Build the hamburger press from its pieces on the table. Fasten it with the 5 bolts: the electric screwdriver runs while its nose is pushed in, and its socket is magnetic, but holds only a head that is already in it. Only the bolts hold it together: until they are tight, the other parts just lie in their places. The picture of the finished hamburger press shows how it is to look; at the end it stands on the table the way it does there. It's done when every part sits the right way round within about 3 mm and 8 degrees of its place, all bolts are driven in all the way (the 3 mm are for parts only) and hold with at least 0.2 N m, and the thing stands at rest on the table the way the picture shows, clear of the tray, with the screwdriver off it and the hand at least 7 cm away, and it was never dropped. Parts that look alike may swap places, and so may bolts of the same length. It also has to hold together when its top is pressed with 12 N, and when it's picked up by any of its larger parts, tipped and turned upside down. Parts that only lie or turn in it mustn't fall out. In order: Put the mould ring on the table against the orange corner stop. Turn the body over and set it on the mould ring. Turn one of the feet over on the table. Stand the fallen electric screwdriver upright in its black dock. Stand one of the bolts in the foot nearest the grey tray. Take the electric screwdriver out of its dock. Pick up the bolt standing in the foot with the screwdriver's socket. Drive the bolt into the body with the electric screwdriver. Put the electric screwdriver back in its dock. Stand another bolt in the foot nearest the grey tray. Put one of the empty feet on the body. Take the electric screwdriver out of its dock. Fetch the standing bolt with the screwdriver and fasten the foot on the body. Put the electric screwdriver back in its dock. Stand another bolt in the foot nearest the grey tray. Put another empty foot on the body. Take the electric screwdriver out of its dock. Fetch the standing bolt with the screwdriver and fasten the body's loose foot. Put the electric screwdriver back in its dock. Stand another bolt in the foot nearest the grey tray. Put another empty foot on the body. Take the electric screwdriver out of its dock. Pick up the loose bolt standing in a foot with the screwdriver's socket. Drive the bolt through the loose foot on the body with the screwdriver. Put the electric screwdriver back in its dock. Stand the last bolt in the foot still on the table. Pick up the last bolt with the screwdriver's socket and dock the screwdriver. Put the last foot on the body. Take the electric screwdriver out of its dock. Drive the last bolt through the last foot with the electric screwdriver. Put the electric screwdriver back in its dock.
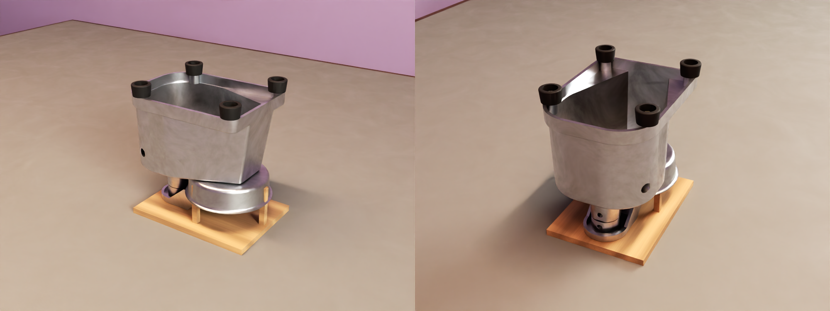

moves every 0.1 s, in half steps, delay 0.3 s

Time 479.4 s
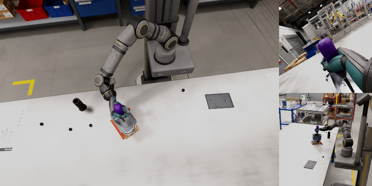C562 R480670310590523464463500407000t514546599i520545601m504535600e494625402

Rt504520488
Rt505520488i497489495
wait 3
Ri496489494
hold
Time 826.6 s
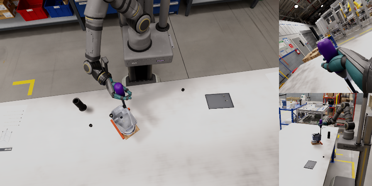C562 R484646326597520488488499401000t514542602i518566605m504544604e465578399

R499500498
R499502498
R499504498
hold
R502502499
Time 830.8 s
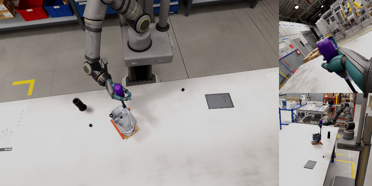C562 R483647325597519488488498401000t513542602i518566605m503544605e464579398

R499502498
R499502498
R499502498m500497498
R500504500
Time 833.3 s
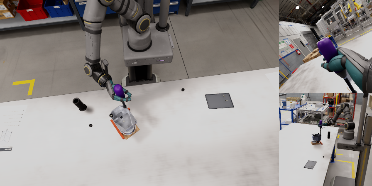C562 R483649325597519488489497401000t514543602i518566605m504544604e463580397

hold
hold
hold
R500498500t498505498
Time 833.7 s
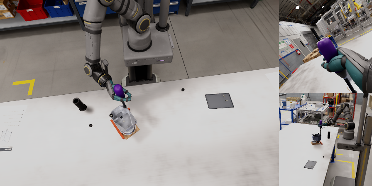C562 R483649325597519488489497401000t514543601i518566605m503544605e463580397

R500492500502500499500
hold
hold
R499496498500500500500
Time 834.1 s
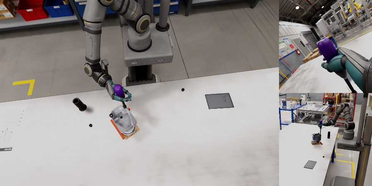C562 R483649325597519488489497401000t514543601i518566605m503544605e463580397

Rm501497498
hold
R500498500
Rm500497499
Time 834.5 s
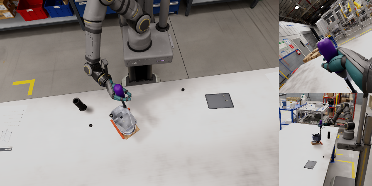C562 R483648325598519488489498401000t513543602i518566605m503544605e463580398

hold
hold
hold
Rt500506498
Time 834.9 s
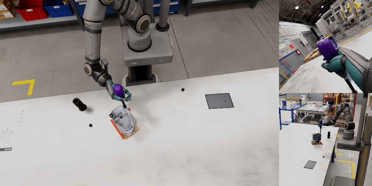C562 R483648325598518488489498401000t513543602i517566605m504544604e463580398

R500500500t501517491i500491499m500493497
R500504500t504528481i500481496m501489494
R500508500t504529478i500481495m501488493
R499510498t504526481i500487497
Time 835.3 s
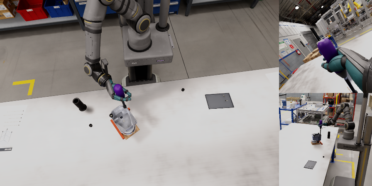C562 R483648325598518488489498401000t513543602i517566605m504544604e463580398

R499512498t503522485i500493499
R499508498m501493497
R500504500i499492498
R500504500
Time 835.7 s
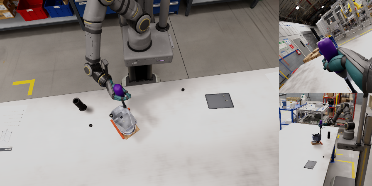C562 R483649325598519488489497401000t514549598i518555603m503539601e463580397

hold
hold
R500506500
hold
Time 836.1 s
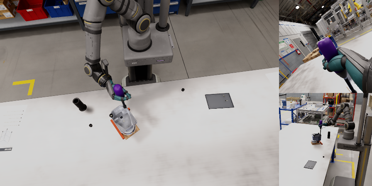C562 R483649325597520488489497401000t515548598i517556603m504539601e463580397

hold
R499506498
hold
hold
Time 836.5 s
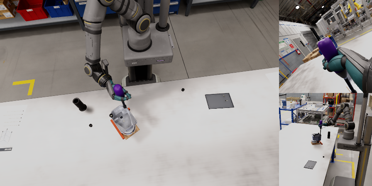C562 R483650325597520488489497401000t515548598i517556603m504539601e463580397

hold
R500506500t502521485
hold
hold
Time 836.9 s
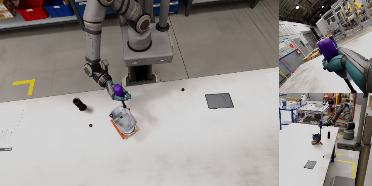C562 R483650325597520488489497401000t515548598i517556603m504539601e463581397

R499506498t501521486
hold
hold
R500506500
